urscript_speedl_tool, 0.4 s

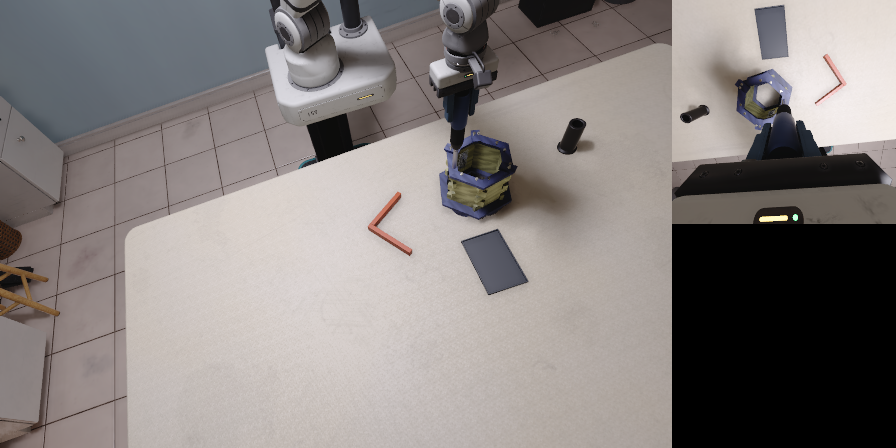R 142 627 615, 1 100 -3, -97 1 -25, 34. Base. Camera 937, -15 85 51, 98 17 0

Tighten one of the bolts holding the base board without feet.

speedl(in_tool([0.000, 0.000, 0.005, 0.00, 0.00, 0.00]), a=5)
rq_move(209)
set_base([0.000, 0.000, 0.000])
